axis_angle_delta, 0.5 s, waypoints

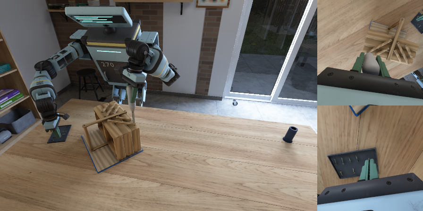R 618 -154 793, 1 0 -100, 90 43 1, 2. L 597 302 1084, 20 -17 -96, -65 -76 -1, 33. Base. Camera 1211 565 1468, -82 -18 -54, -21 98 0

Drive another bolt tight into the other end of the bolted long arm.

right position: 0.0 0.0 0.0; gripper: 0.4
left position: 0.3 0.1 0.0; rotation: -0.73 0.63 -0.28 0.2; gripper: 0.0
base: 0.0 0.0 0.0
